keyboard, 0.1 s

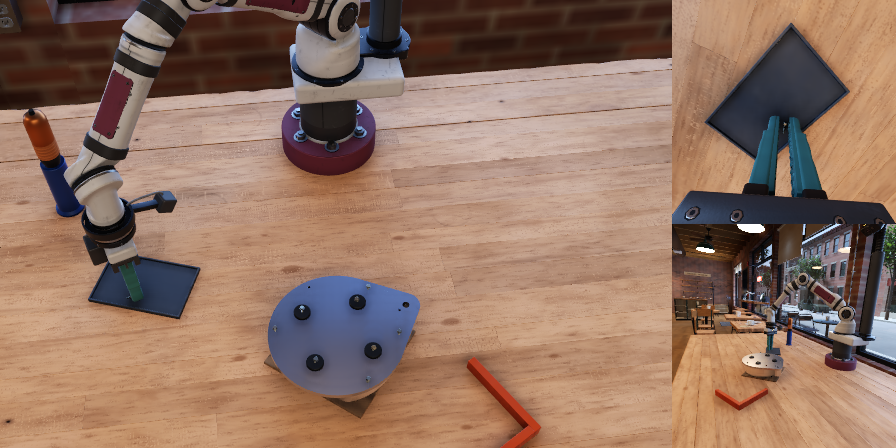R -307 934 650, 1 100 0, 45 0 -89, 10. Camera 954, 0 77 64, 100 0 0

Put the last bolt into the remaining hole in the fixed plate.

> d1 r1 s1 k1 e1 j1 z4
